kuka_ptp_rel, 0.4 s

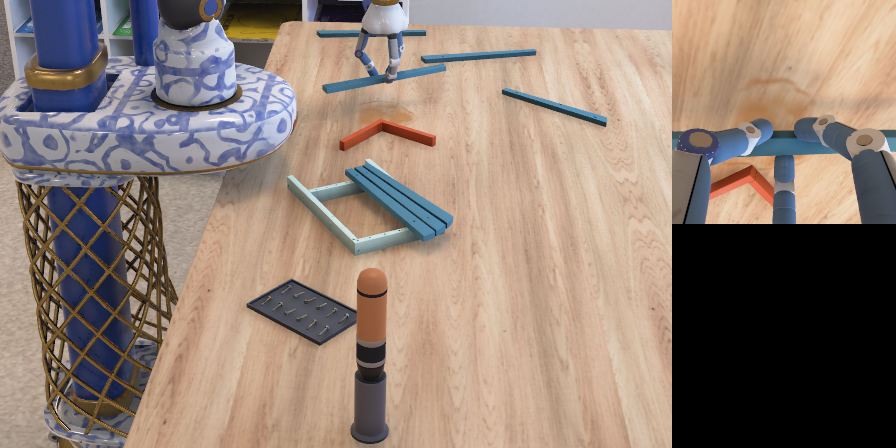R joints -50 39 -3 104 2 37 51, 377 339 75, 1 -1 -100, 100 -9 1, 24, tips 0 -19 146, 17 8 146, -19 11 147. Torso joints 526. Base. Camera 443 -1808 903, -7 87 -48, 100 8 0

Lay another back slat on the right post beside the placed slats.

PTP_REL {A1 10.91, A2 -7.12, A3 2.31, A4 12.57, A5 -2.65, A6 -5.68, A7 -16.42}
GRIP(9.4)
SET_index({index_x -0.8, index_y 1.1, index_z -0.4})
